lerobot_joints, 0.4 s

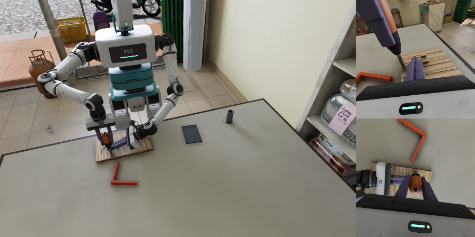R joints 86 36 -89 84 -93 89 -134, 525 -193 898, 0 0 -100, 4 -100 0, 37. L joints 45 3 -64 54 -71 46 -82, 481 -198 799, -4 -92 -39, -100 4 0, 2. Torso joints 358. Base. Camera 1398 -36 1761, -73 18 -66, 26 97 -2
{"right_j1.pos": 86.0, "right_j2.pos": 35.5, "right_j3.pos": -88.6, "right_j4.pos": 84.0, "right_j5.pos": -92.9, "right_j6.pos": 88.9, "right_j7.pos": -133.6, "right_grip.pos": 29, "left_j1.pos": 45.0, "left_j2.pos": 2.7, "left_j3.pos": -63.7, "left_j4.pos": 54.4, "left_j5.pos": -70.5, "left_j6.pos": 46.4, "left_j7.pos": -82.2, "left_grip.pos": 1, "t1.pos": 357.9, "forward.pos": 0.0, "left.pos": 0.0, "turn_left.pos": 0.0}

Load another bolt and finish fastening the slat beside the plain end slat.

{"right_j1.pos": 85.7, "right_j2.pos": 35.6, "right_j3.pos": -88.8, "right_j4.pos": 84.0, "right_j5.pos": -93.3, "right_j6.pos": 88.5, "right_j7.pos": -133.5, "right_grip.pos": 22, "left_j1.pos": 44.9, "left_j2.pos": 2.2, "left_j3.pos": -63.3, "left_j4.pos": 52.9, "left_j5.pos": -70.1, "left_j6.pos": 46.9, "left_j7.pos": -83.5, "left_grip.pos": 0, "t1.pos": 357.7, "forward.pos": 0.0, "left.pos": 0.0, "turn_left.pos": 0.0}
